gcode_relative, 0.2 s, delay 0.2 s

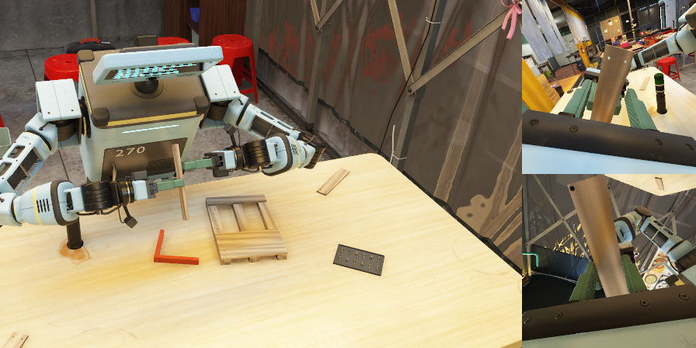R 451 -8 299, 0 100 0, -87 0 -50, 38. L 431 22 336, 0 -100 1, -87 0 -50, 52. Base. Camera 1660 -401 1150, -75 40 -54, 42 90 9

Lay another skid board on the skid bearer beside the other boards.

T1 G91 G1 X0.0 Y0.0 Z0.0 A0.0 B0.0 C0.0 S28.1
T2 G91 G1 X-0.5 Y-0.4 Z-0.1 A0.0 B0.0 C0.0 S11.6
